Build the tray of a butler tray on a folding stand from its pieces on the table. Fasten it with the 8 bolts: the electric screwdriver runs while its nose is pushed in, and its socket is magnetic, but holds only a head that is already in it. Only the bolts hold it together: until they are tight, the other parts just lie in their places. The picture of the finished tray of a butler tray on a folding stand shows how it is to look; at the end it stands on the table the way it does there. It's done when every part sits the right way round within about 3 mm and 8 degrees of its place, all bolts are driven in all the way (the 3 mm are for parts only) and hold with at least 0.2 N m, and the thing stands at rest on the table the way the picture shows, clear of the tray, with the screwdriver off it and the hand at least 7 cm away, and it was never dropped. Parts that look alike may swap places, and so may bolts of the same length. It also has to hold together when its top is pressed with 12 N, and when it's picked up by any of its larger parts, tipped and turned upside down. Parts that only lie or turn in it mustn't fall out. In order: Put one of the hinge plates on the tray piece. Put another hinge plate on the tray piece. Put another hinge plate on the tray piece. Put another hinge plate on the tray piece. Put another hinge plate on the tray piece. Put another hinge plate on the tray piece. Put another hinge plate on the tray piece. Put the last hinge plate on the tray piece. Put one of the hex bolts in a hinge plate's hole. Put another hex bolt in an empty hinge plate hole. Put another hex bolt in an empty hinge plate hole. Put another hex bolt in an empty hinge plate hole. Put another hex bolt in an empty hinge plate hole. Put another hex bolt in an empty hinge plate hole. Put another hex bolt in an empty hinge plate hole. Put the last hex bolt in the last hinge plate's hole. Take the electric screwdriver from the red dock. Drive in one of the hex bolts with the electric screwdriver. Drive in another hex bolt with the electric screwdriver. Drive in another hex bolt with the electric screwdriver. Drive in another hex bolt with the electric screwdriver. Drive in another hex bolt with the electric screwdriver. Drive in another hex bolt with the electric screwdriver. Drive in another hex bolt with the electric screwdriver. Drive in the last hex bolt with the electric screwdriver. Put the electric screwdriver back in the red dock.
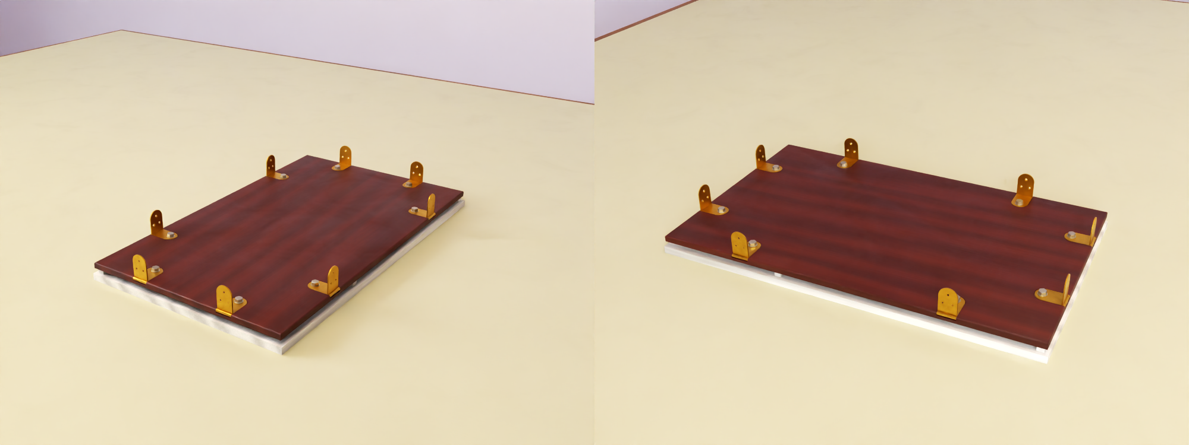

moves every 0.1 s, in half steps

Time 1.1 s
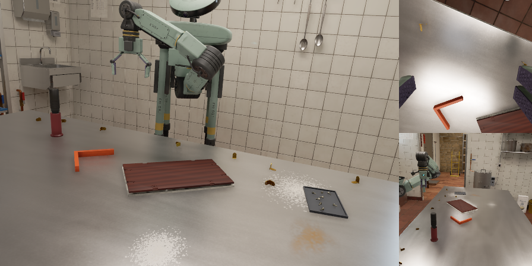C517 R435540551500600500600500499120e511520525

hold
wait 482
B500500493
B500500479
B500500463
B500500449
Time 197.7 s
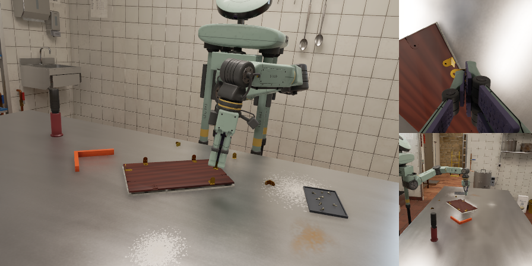C517 R517581439487599497494496400000e585527509

R401502474502472504500
R397500471502470504500
R395506470501470506500
R400514472501472506500
R415526477502476504500
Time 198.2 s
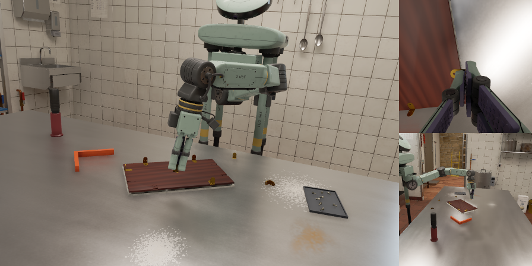C517 R490583432484599496521499402000e563528499

R435536483501480502500
R458544490499486503500
R480544496
R496532500
R500514500
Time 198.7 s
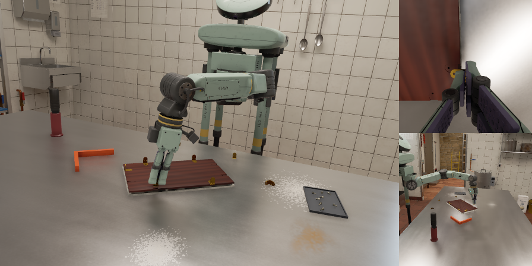C517 R480592430484598494531500405000e555533496

hold
hold
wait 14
R499502503
R497506508500498500500
R498510510
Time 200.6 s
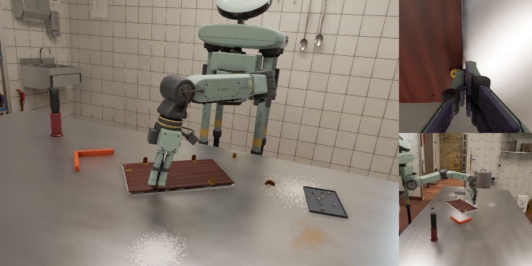C517 R480594431484598494531499405000e556533496

R497510508
R499510503
R498508501
R500506500
hold
hold
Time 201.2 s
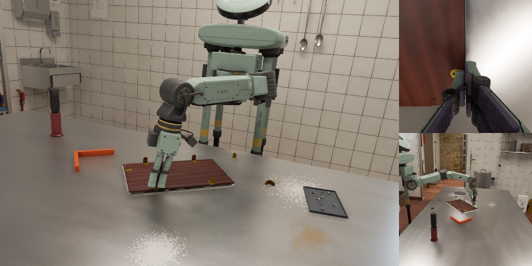C517 R479595431483598494532500405000e556534496

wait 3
R501502502
R503502503e504508500
R503502503502500499500
R503502503503500497500
R503502501504500489500
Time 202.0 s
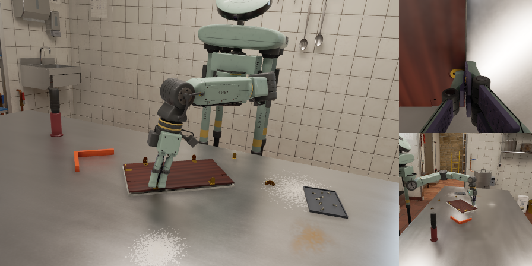C517 R480595432484599495532500405000e556535496

R501502502506500484500
R498504501507500482500
R496504502506500480500
R496504502504500485500
R498504501503500492500
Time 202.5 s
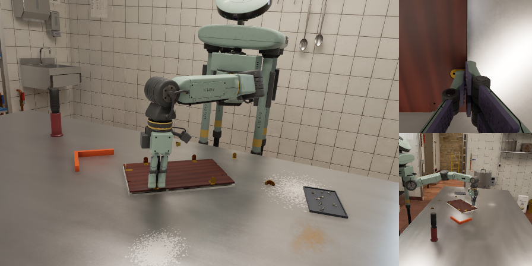C517 R479596432499600500532500405000e545534495

R498504501501500497500
hold
hold
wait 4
R498504501500500500514
hold
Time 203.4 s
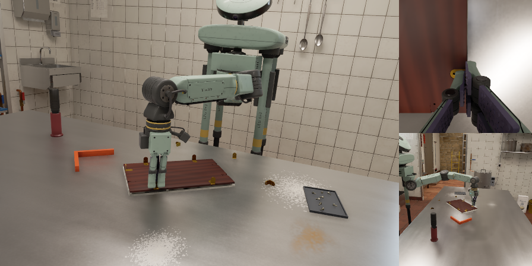C517 R479596432500600500532500405000e544534495

R498502501500500500507
R500492500
R498482501500500500496
R496468500
R490458498500500500503
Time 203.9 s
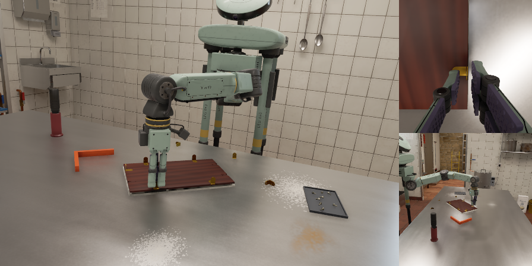C517 R478593432500600500532500405016e543533495

R485456496
R484462494
R490476493
hold
hold
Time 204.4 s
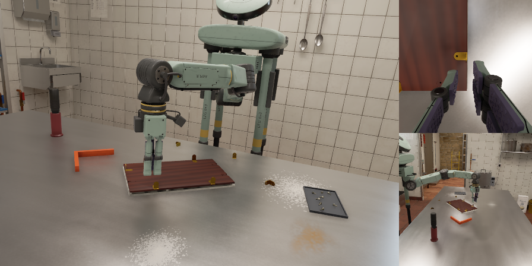C517 R476585431500600500532500405020e538530496

R500502500
hold
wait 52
R505498506500502500500
R517496523500504500500
R534494542500508500500
